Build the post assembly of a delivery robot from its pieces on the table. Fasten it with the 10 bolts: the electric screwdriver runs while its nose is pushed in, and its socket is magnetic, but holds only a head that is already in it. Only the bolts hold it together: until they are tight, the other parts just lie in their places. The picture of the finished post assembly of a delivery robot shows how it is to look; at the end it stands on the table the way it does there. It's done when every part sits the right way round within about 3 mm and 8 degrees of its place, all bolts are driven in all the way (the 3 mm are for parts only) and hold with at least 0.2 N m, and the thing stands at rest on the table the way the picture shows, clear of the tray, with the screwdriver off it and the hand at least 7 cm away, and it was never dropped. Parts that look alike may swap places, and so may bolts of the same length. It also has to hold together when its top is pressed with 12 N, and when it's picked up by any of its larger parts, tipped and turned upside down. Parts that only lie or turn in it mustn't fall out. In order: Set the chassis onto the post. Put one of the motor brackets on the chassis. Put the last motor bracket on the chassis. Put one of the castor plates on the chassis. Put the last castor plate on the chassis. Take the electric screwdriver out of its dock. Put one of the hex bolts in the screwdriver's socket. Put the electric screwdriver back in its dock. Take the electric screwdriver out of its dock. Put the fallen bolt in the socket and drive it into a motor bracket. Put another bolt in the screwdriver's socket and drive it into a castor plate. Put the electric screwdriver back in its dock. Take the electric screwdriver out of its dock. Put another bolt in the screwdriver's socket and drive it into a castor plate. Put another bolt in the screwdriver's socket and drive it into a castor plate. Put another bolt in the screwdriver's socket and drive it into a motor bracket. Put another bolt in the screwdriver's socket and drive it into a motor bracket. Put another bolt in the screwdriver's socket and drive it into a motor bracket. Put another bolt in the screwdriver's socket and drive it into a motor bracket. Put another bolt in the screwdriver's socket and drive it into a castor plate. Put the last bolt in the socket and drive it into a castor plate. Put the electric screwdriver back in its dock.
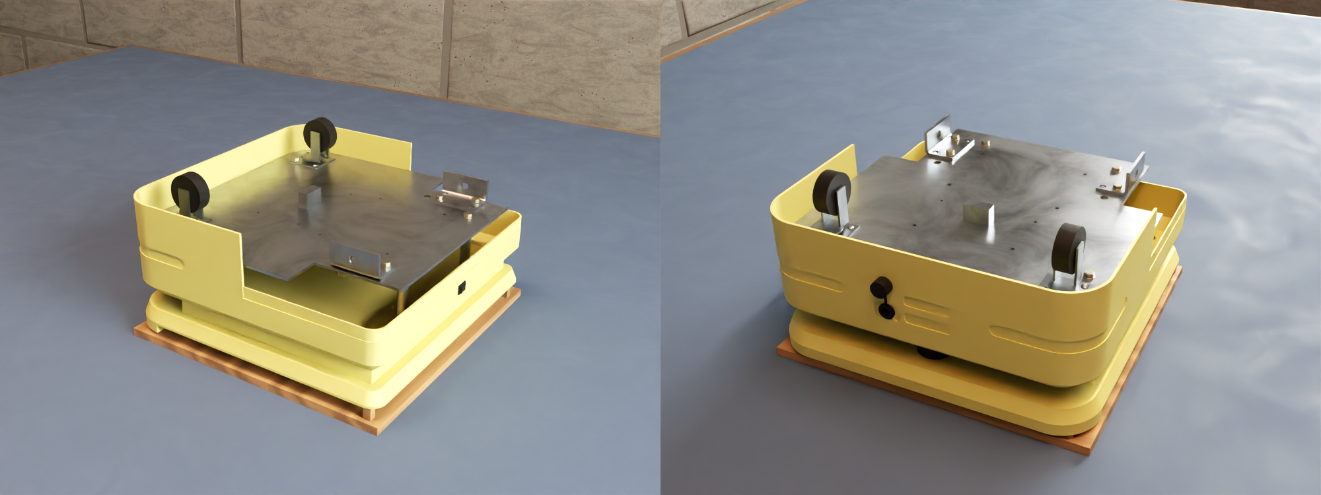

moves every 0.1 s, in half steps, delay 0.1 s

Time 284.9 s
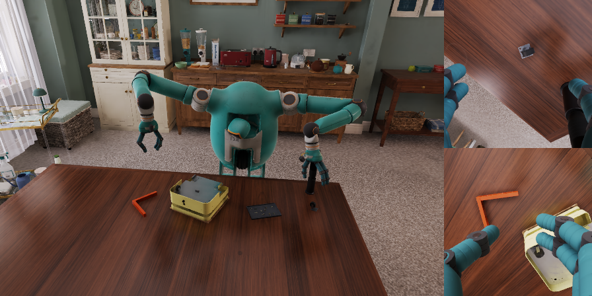C527 R415664564500600500583500556039t500471645i512528646m488527647e397599636 L610691539515596478457527586109t500564646i512438647m488438647e665621588

L496538498511552482500t500494500i500511500m500510500
L496538498511552479500t500494500i500511500m500510500
L494536500512552481500t500493500i500512500m500510500e488520478
L494536500512552481500t500492500i500512500m500511500
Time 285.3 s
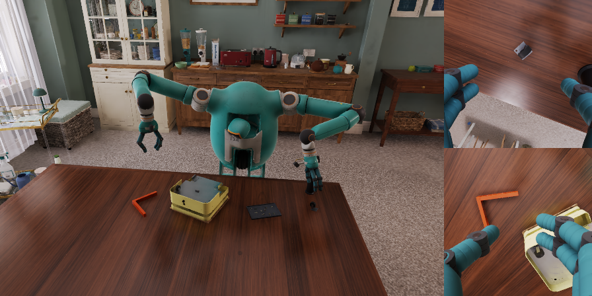C527 R415664564500600500583500556039t500471645i512528646m488527647e397599636 L610699538520595478497523597088t500556646i512451647m488450647e663628584

L497536500512552481500t500492500i500512500m500511500
L497538503514550482500t500492500i500512500m500511500
L496536501515550484500t500492500i500512500m500512500
L497530500513544485500t500491500i500511500m500512500
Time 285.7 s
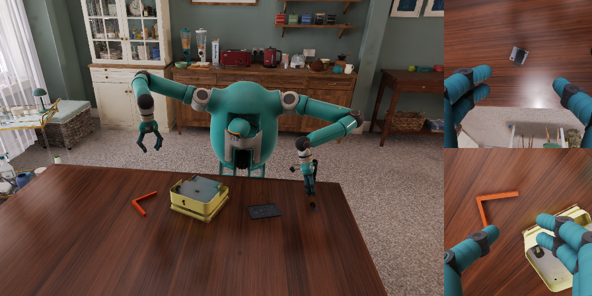C527 R415664564500600500583500556039t500471645i512528646m488527647e396599636 L609707538525594479537511592065t500546646i512466647m488463647e660632580

L499520499509530489500t500489500i500506500m500511500
L500512500505516493500t500488500i500504500m500506500
Lt500488500m500504500
Lt500498499i500503499m500504499
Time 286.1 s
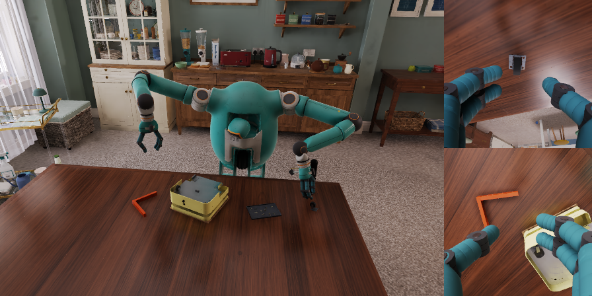C527 R415664564500600500583500556039t500471645i512528646m488527647e396599636 L609712538528594479559500581041t500534646i512475647m488475647e658635577

Lt500495498i500506498m500506498
Lt500490497i500509498m500509497
Lt500488497i500509498m500508498
hold
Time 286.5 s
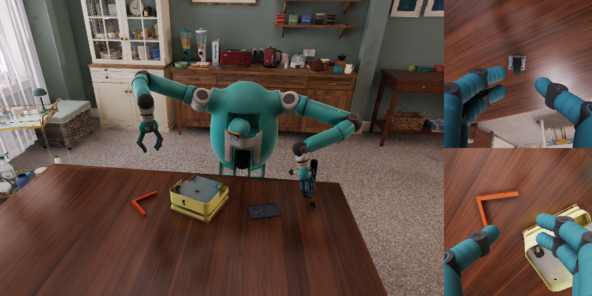C527 R415664564500600500583500556039t500471645i512528646m488527647e396599636 L609712538529593479559500581027t500525644i512481645m488481645e658635577

Lt500504502i500493502m500493502
Lt500506503
L500502500
L501508499
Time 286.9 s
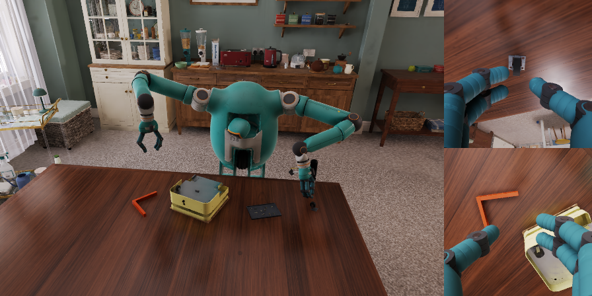C527 R415664564500600500583500556039t500471645i512528646m488527647e396599636 L609712538529593479559500581025t500522645i512481646m488480646e658635577

L504518496
L510530491
L513536488
L509530492
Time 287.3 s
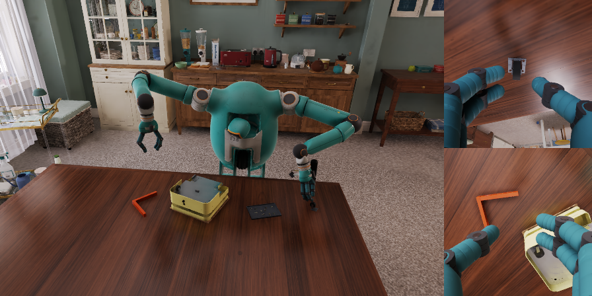C527 R415664564500600500583500556039t500471645i512528646m488527647e396599636 L610716537529594479559500581029t500524646i512478647m488478647e658637577

L506522495
L504516496
L506512497500498500500
L504508499
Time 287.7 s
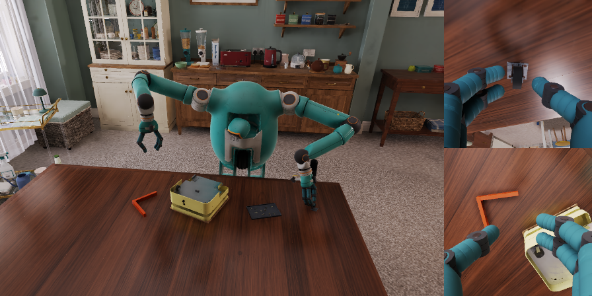C527 R415664564500600500583500556039t500471645i512528646m488527647e396599636 L612722536529594479559500581029t500524646i512478647m488478647e658640578

L501504499500500500500
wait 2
L500500500
hold
Lt500496500i500504500m500504500
Lt500495500i500505500m500505500
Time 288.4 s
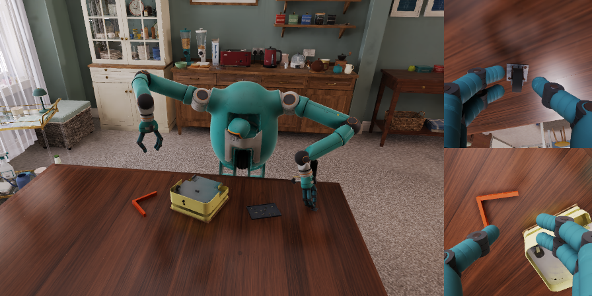C527 R415664564500600500583500556039t500471645i512528646m488527647e396599636 L612722536529594479559500581029t500524646i512478647m488478647e658640578

Lt500495500i500505500m500505500
Lt500495500i500505500m500505500
Lt500495500i500505500m500505500
Lt500495500i500505500m500505500
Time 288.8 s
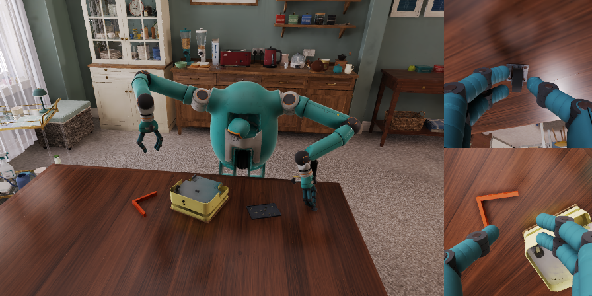C527 R415664564500600500583500556039t500471645i512528646m488527647e396599636 L612722536529594479559500581016t500517646i512484647m488484647e658640578

Lt500495500i500505500m500505500
Lt500495500i500506500m500505500
Lt500499500i500501500m500501500
Lt500495497i500504498m500504498
Lt500490495i500507496m500507496
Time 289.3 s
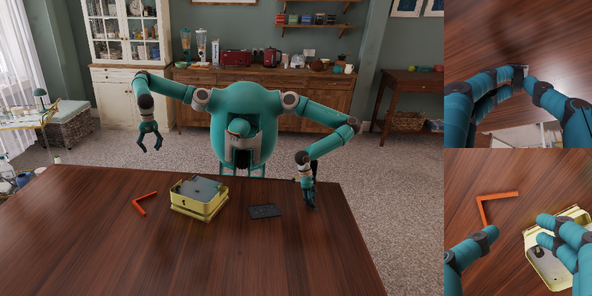C527 R415664564500600500583500556039t500471645i512528646m488527647e396599636 L612722536529594479559500581009t500514646i512488648m488488647e658640578

Lt500488494i500509496m500509496
hold
hold
hold
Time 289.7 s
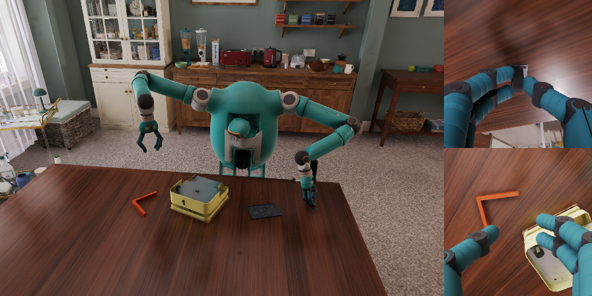C527 R415664564500600500583500556039t500471645i512528646m488527647e396599636 L612722536529594479559500581006t500512645i512488646m488489646e658640578

Li500509497
L500494500
L499488499t500490496i500509496
L499476499
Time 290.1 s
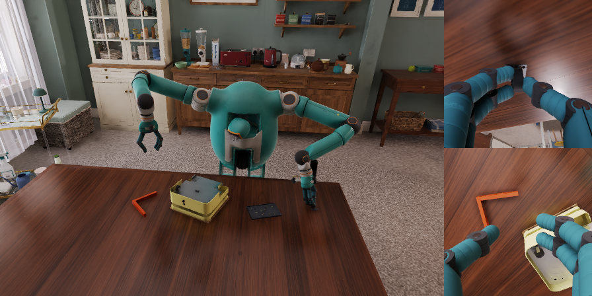C527 R415664564500600500583500556039t500471645i512528646m488527647e396599636 L612721536529594479559500581006t500511644i512489647m488489646e658640578

L500468500
L501470499
L501480499
L500490500
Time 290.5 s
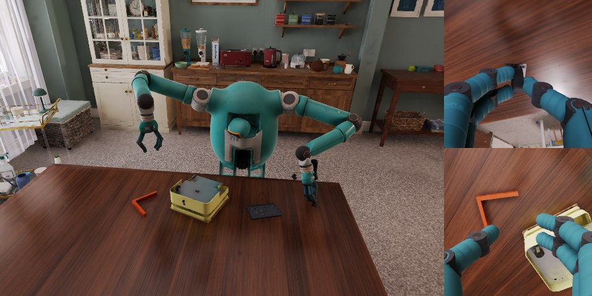C527 R415664564500600500583500556039t500471645i512528646m488527647e396599636 L612715535529594479559500581006t500512645i512489646m488489646e659636578

hold
hold
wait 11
L500494500
L500482500
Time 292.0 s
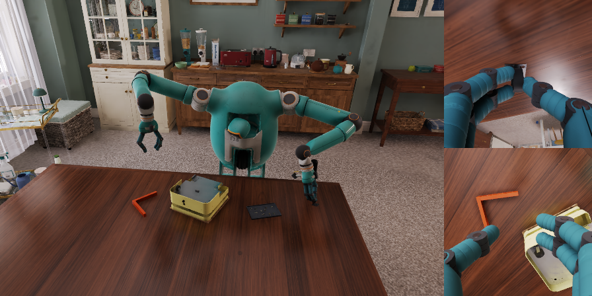C527 R415664564500600500583500556039t500471645i512528646m488527647e396599636 L612714535529594479559500581006t500512645i512489646m488489646e659635578

L500474500
L500474500
L500480500i500509496
L500490500
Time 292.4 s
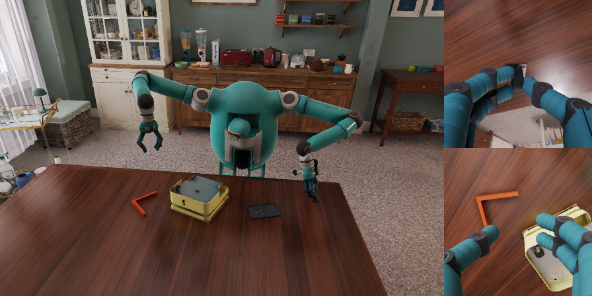C527 R415664564500600500583500556039t500471645i512528646m488527647e396599636 L612709535529593479559500581006t500512645i512489646m488489646e659633578

hold
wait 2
B500499500
B499496500
B498491500
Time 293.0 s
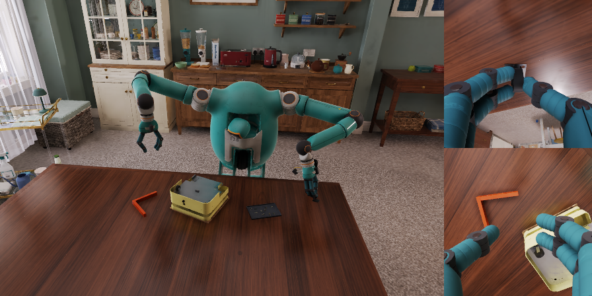C527 R415664564500600500583500556039t500471645i512528646m488527647e396599636 L612709535529594479559500581006t500512645i512489646m488489646e659632579

B497486500
B495481500
B494476500
B494472500
